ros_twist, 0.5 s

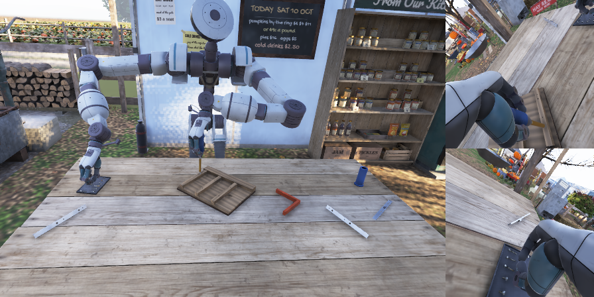R 594 -579 27, 15 -2 -99, 95 -28 15, 0, tips 25 48 132, 28 70 134, 8 54 89. L 525 -60 169, -1 17 -98, -91 41 8, 22, tips 21 -30 153, 33 -73 154, 10 -71 154. Base. Camera 1712 -74 750, -90 10 -43, 8 100 5

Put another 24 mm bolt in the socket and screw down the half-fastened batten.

right_twist: {linear: {x: -0.002, y: 0.011, z: -0.013}, angular: {x: 0.08, y: 0.12, z: -0.29}}
right_gripper: {position: 0.000}
right_thumb: {thumb_x: -0.002, thumb_y: -0.010, thumb_z: 0.004}
right_index: {index_x: -0.002, index_y: 0.007, index_z: 0.004}
right_middle: {middle_x: 0.000, middle_y: 0.000, middle_z: 0.009}
left_twist: {linear: {x: 0.000, y: 0.000, z: 0.000}, angular: {x: 0.00, y: 0.00, z: 0.00}}
left_gripper: {position: 0.007}
left_thumb: {thumb_x: 0.000, thumb_y: 0.000, thumb_z: 0.000}
left_index: {index_x: 0.000, index_y: 0.000, index_z: 0.000}
left_middle: {middle_x: 0.000, middle_y: 0.000, middle_z: 0.000}
cmd_vel: {linear: {x: 0.000, y: 0.000}, angular: {z: 0.000}}
